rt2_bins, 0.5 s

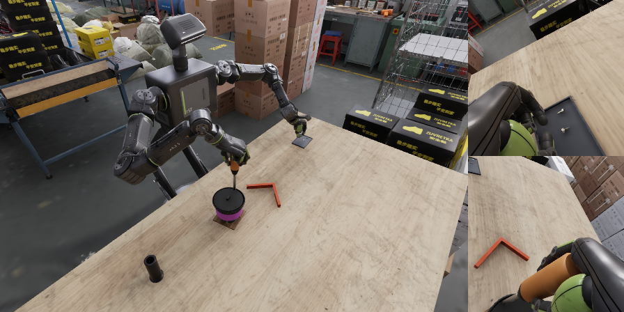R 474 -150 269, -3 3 -100, 64 77 1, 27, tips 15 27 124, 25 71 125, 6 67 125, -10 43 56, -22 42 51. L 420 483 22, 21 1 -98, 7 -100 1, 2, tips 17 -34 106, 18 -59 108, 6 -43 74, -10 -40 66, -21 -39 59. Base. Camera 950 -672 884, -52 57 -64, 74 67 -1

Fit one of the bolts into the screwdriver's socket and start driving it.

0 128 129 128 128 128 128 223 128 128 128 128 128 128 128 128 128 128 128 128 128 128 128 128 128 128 128 128 128 250 128 128 128 128 128 128 128 128 128 128 128 128 128 128 128 128 128 128
